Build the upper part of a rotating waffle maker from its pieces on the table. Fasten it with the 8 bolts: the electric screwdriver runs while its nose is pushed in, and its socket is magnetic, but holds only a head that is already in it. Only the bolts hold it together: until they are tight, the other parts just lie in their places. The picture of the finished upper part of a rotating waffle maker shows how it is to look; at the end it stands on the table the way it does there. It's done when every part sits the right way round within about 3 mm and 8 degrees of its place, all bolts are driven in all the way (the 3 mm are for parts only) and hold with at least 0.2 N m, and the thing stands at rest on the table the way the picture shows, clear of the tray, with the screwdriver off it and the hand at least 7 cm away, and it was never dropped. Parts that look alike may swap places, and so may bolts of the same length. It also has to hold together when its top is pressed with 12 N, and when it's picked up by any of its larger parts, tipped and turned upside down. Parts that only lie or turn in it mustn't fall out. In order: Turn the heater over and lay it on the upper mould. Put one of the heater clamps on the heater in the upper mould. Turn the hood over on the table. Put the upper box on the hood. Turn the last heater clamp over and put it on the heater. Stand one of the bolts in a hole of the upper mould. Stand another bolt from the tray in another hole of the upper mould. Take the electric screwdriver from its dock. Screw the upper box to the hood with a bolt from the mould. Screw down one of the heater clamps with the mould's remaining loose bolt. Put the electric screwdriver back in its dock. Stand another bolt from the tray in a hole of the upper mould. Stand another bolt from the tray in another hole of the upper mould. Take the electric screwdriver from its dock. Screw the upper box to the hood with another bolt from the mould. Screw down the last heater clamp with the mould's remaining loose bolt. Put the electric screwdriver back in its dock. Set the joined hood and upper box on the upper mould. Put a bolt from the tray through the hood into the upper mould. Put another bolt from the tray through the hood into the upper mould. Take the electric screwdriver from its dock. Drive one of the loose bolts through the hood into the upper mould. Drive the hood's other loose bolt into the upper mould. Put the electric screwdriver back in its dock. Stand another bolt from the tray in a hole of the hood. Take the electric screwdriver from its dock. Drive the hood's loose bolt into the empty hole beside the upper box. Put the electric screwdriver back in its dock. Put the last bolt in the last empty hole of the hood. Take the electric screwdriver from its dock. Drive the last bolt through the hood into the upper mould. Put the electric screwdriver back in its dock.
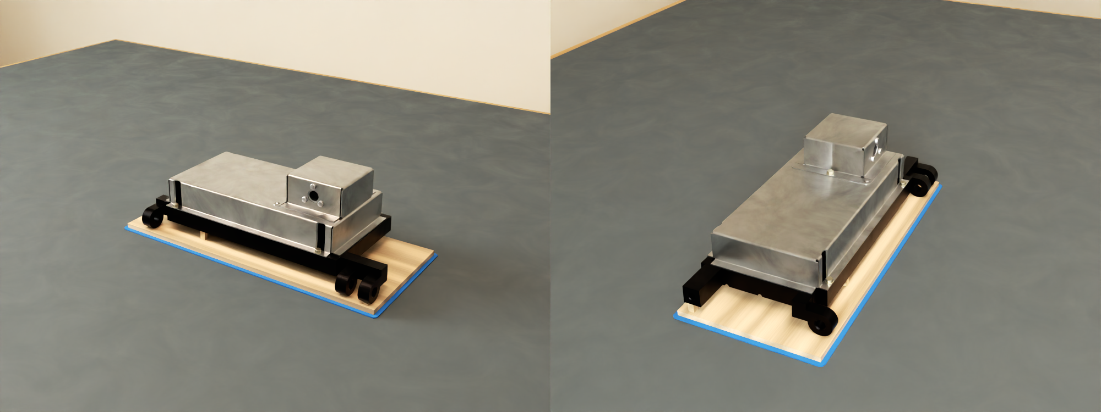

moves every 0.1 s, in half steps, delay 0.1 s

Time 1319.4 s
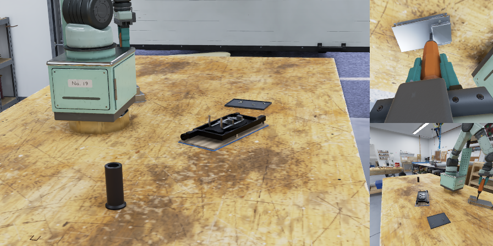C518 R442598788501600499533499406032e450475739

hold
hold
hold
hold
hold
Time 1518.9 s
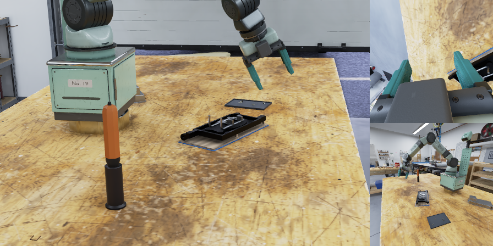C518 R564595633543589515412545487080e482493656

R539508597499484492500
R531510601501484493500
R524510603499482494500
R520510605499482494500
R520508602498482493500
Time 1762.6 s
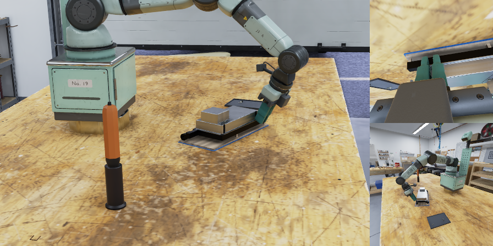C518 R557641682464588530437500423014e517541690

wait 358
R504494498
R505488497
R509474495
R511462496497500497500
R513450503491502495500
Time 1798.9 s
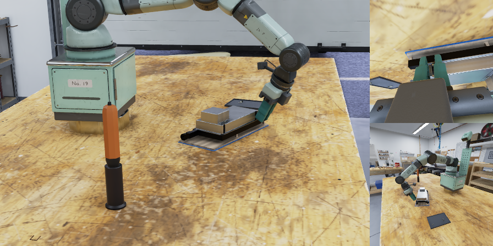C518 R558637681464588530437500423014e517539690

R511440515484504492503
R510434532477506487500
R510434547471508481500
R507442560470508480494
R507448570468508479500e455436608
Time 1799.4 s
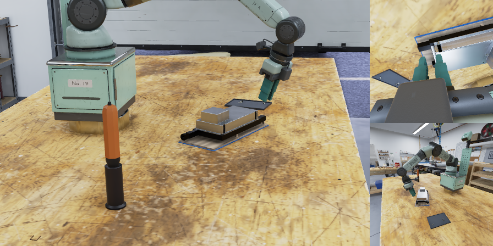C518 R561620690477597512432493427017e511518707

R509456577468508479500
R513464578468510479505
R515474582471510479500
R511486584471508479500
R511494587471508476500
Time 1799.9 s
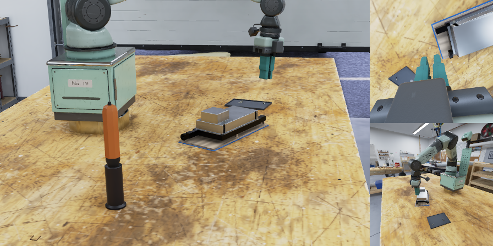C518 R565611711496599485424488436011e499511735

R513502591471508476500
R514510587472508477500
R514520590472508474500
R513528585473508473500
R512534580473508473500
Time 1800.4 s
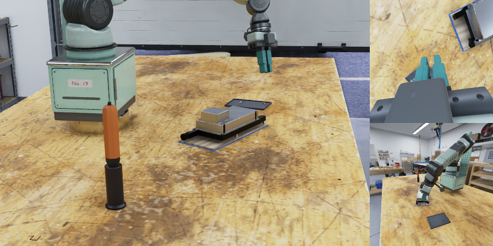C518 R568614733514592462418489444011e487525760

R510542573473508473500
R507552570473506473500
R504558558476506475500
R506562546479506478500
R503552531484504482500
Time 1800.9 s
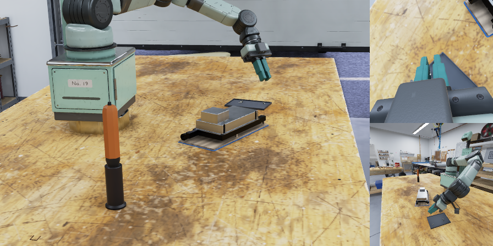C518 R570626750530575441412497452011e479553772

R502536517489502488500
R501516506
hold
R500500500
hold
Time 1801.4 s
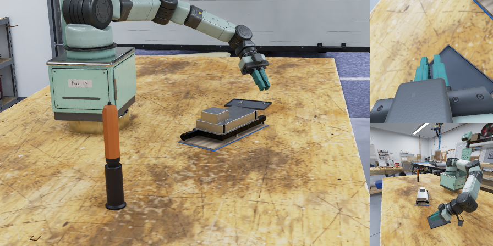C518 R571633754534569436412500453011e479560772

hold
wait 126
R500506500
R500514500
R498526499
R498534499502502501500
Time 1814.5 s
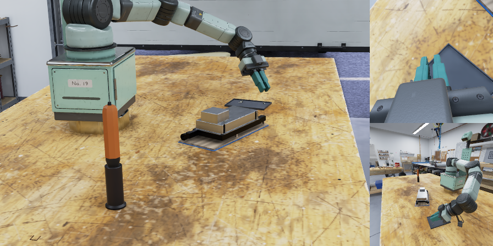C518 R571636754534569436412500453011e479562771

R498536499
R500530500
R500522503
R500516500
hold
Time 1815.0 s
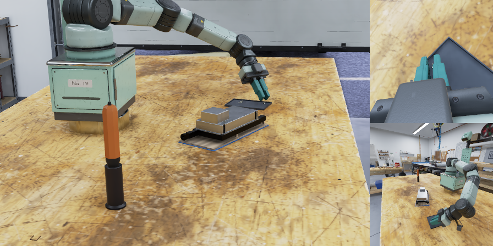C518 R570643753533570436411500454011e481567769

hold
hold
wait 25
R500502500
R501504498500498500500
R501506498
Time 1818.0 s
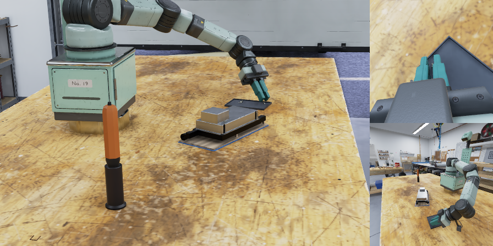C518 R571643753533570436411500454011e481567769

R500506500
R500508500
R500508500
hold
hold
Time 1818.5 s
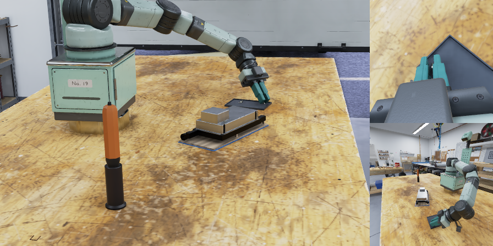C518 R571645753533570436412500453011e481568769

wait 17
R500500500500500500497
hold
hold
R500500500500500500497
hold
hold
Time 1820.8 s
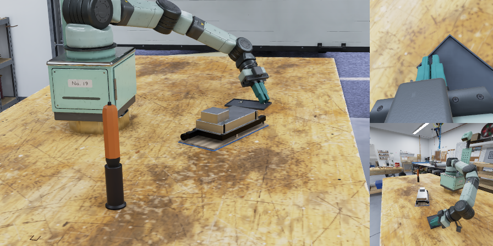C518 R571645753533570436412500453006e481568769

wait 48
Re495506503
R500496500
R498488499
R498472493503500503500
R496460483508498506500
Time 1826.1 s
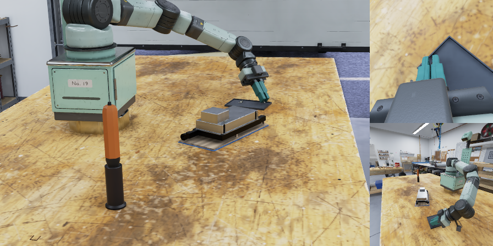C518 R570641752533571438412499453006e480566770

R493442468511498512500
R484432453516496518500
R480434437519496521500
R473442426521494522500
R468448419521494522500
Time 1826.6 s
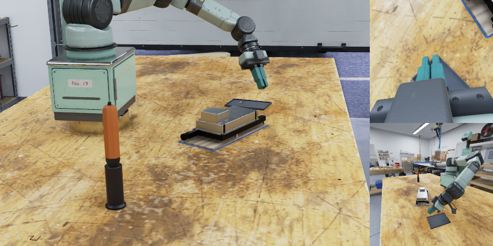C518 R565625737522584451415493448006e480539769

R465454417521494522500
R465462414521494522500
R465468414522494521500
R465472407523494522500
R467478408522494521500
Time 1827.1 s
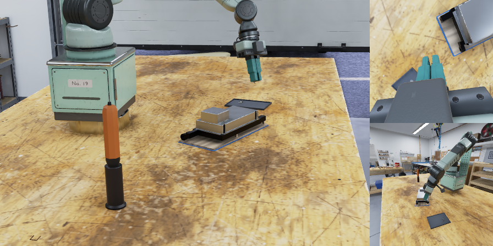C518 R555616714508595471420488441006e488511750

R466484402522494521500e536444400
R467490408523494522500
R466496400523494522500
R468502401523492519500
R466508402523492519500
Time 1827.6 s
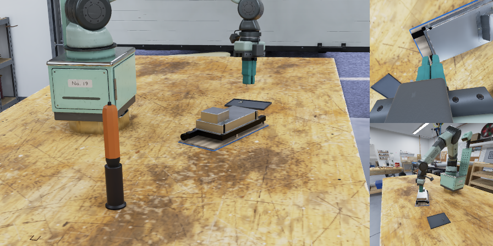C518 R546615689492599491426488434006e497501722

R465510404526492519500
R467516408524494518500
R465522404524494518500e532528402
R468530409524492518500
R468540406526492519500
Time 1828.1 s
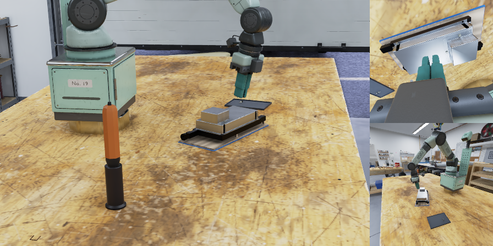C518 R537621664476596512433492427006e505505696

R470550413527494517500
R473556426524494515500
R476562444521494512500
R481560464516496508500
R487546484509498505500
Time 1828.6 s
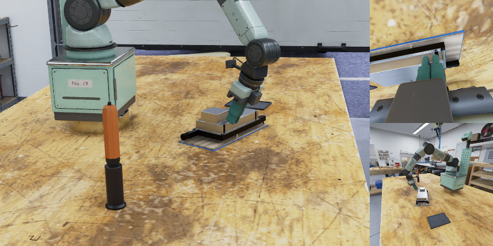C518 R531635649464589529437500423006e510524673

R491530495
R497514503
R499504502500500500500
hold
hold
hold
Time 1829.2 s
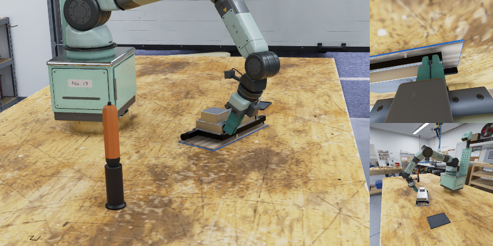C518 R530638649464588529437500423006e511527671

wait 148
R499502502
R497504503499500502500
hold
hold
hold
hold
hold
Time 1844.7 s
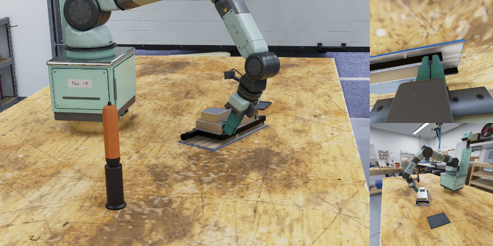C518 R530638650463588529437499423006e511527672

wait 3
R500502500
R500504500
R500506500
R500506500
R500506500
R500506500
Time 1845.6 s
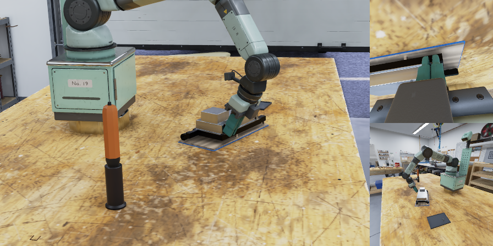C518 R530640650463588529437499423006e511528672

R500506500
R498506499
hold
hold
hold
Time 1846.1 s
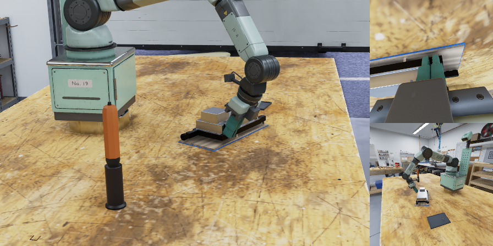C518 R530641649463588529437499423006e511529671

hold
hold
hold
hold
hold
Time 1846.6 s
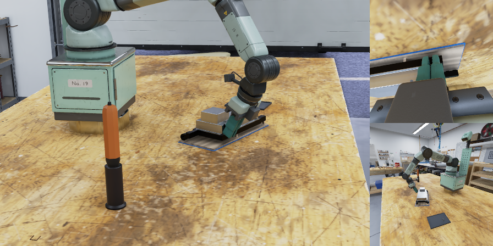C518 R530641649463588529437499423006e511529671

R499502502
hold
hold
hold
hold
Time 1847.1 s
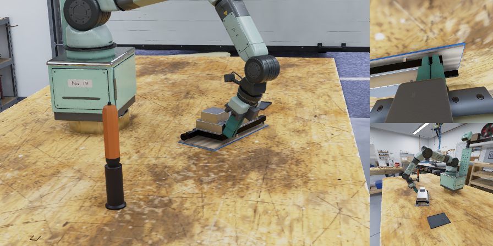C518 R530641649463588529437499423006e511529671

hold
hold
hold
R501502498
R503502497
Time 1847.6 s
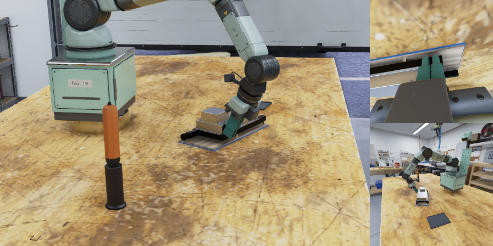C518 R530641649463588529437499423006e511529671

hold
hold
hold
hold
hold
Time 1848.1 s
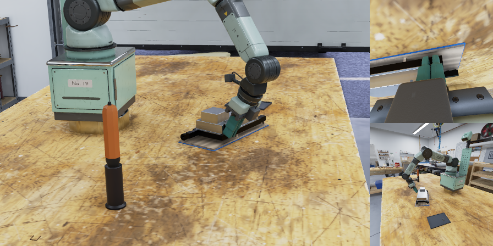C518 R530641649463588530437499423006e511530671

hold
R501502498
R500500500500500500500
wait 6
R500500500500500500508
hold
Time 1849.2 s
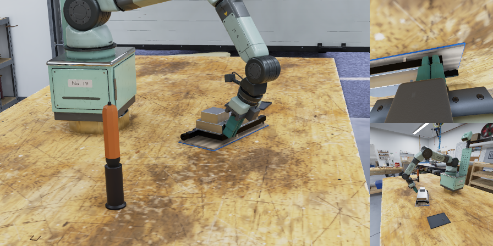C518 R530641649463588530437499423006e511530671

hold
hold
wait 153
R503494497
R505484494
R509470489
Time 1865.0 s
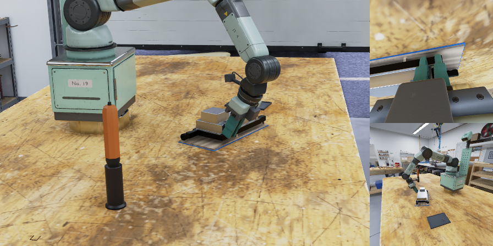C518 R530639649463588530437499423014e511529671

R509460486500498497500
R502442478499494494500
R492426472499492494540
R481416466499490492540
R472416462499486489540
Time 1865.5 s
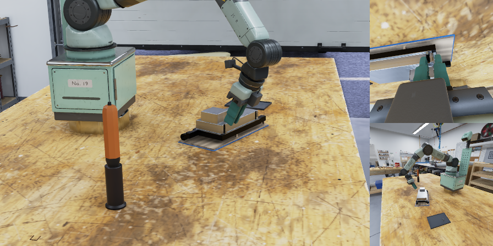C518 R529623643465590527441502419025e506517670

R465416451499484486531
R458426444499484489500
R452428435499486489500
R449434432499486489500
R446440430499486489500
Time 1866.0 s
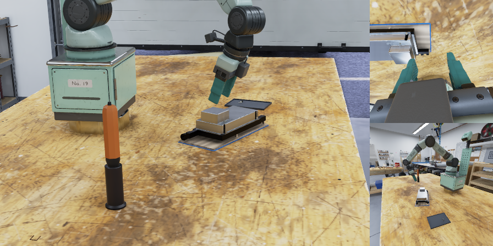C518 R518603628473594522453507412056e494499666

R445446429498484490500
R446452427498484490500
R445454421496484489500
R444460420496484489500
R442464419496484489500
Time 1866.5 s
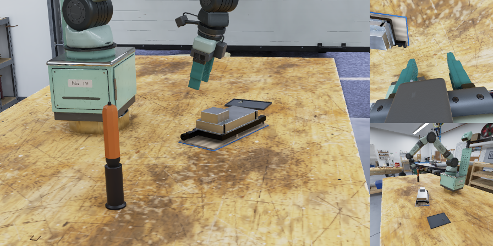C518 R503590608480597516467508406056e481490659

R441468420496484489500
R437470419496484489500e463490470
R437474419495484491500
R438480418495484491500
R436482414495484491500
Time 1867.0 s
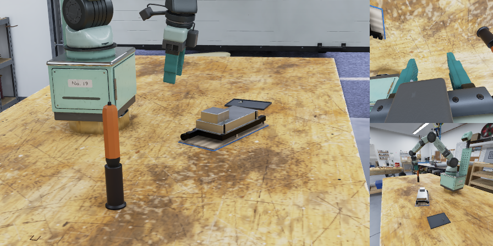C518 R488584589486599510481507402056e470487650

R438484415495484491500
R433486411495484491500
R434492410495484491500
R436498411495484491500
R441502418495484491500
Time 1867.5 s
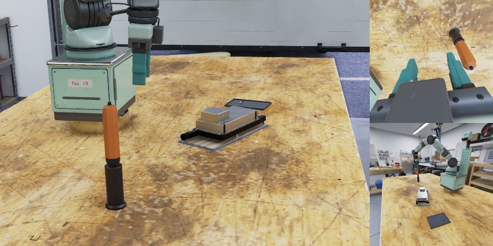C518 R470580564495600504497504400056e459492637

R443510425494486492500
R451518439494488492500
R468522461
R482520478497496497500
hold
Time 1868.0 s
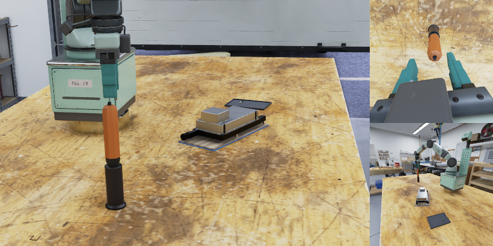C518 R459584551500600501506501400056e452498627

R498504499
hold
hold
hold
hold
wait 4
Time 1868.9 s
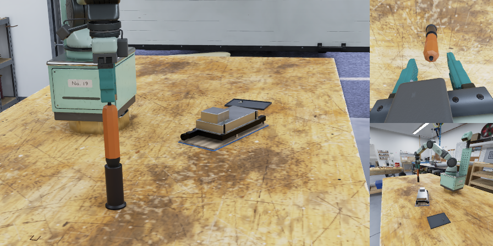C518 R459585550500600500507500400056e452499627

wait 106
R500508500499498502500
R500516500499496502500
R500528500497496500500
R498538499497496500500
R498546499
R500546500
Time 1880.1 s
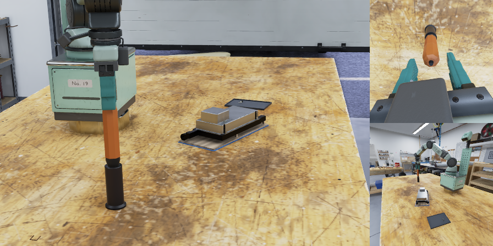C518 R458593550499600498510498401056e452501626

R500546500
R500542500
R499532502
R499520502
R500508500
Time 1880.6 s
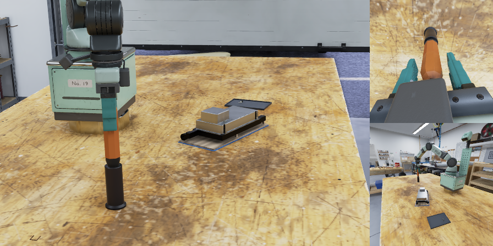C518 R458602550499600498510498401056e453505623

hold
R500500500500500500460
R500500500500500500460
R500500500500500500460
R500500500500500500460
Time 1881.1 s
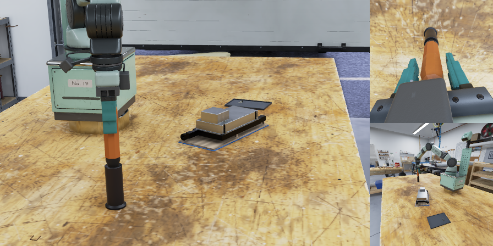C518 R458602550499600498510498401032e453505623

R500500500500500500468
hold
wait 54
R499494502
R499484502
R500464500
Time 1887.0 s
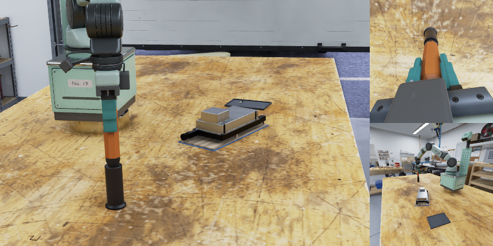C518 R458601551499600498510498401032e453504624

R501444498e503480515
R503432500
R502430501
R500430500
R500430500
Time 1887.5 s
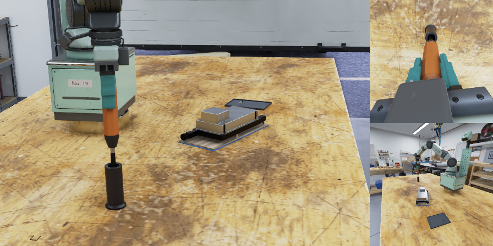C518 R459584551499600498510498401032e452498628

R505436507500496500500
R511440515500492500500
R526452534502484501500
R539464553502476501500
R552476569500468500500
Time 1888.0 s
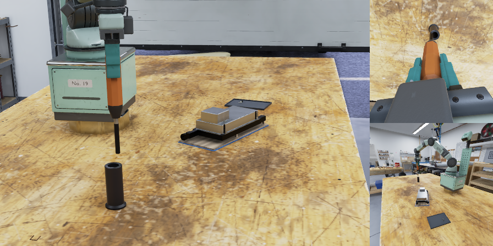C518 R465572559499600498524499403032e453490636

R559482577500464500500
R564486583500462500500
R559488585502464501500
R560492588503464500500
R560494588503462500500
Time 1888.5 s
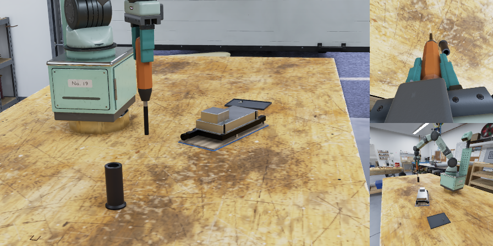C518 R480569579499600498552499414032e455479651

R563494588500462500500
R563494588500464500500
R561494586502464501500
R558494584503464500500
R558496584501464498500
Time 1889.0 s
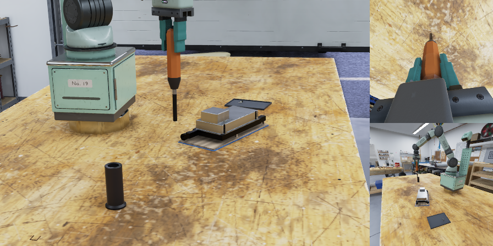C518 R497568604499600499579500439032e455473663

R558500587500462500500
R558502589502462501500
R558504589502464501500
R563504590501462498500
R563504588501462498500
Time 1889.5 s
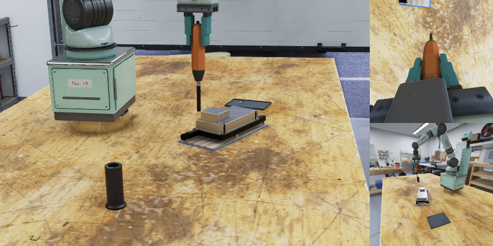C518 R512570624499600499594500466032e457471671

R561504584500462500500
R558506581500464500500
R561508584503462500500e529506521
R559508580503464500500
R559510582500464500500
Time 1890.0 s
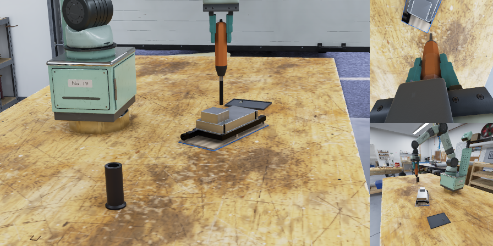C518 R529572648500600500600500503032e464472676

R559510582500462500500
R561514584500462500500
R561518584501464498500
R559524585501462498500
R556528580501464498500
